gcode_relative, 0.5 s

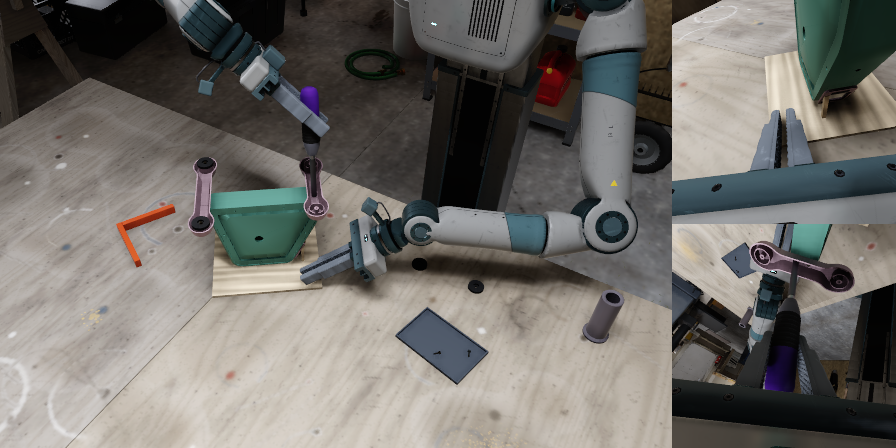R 499 -107 326, -27 68 -68, -78 -57 -26, 33. L 597 -77 24, 50 -69 -53, -81 -59 0, 8. Base. Camera 1266 411 976, -61 -38 -70, -53 84 0

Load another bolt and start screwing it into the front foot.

T1 G91 G1 X0.0 Y0.0 Z0.0 A0.0 B0.0 C0.0 S0.0
T2 G91 G1 X0.0 Y0.0 Z0.0 A0.0 B0.0 C0.0 S9.0
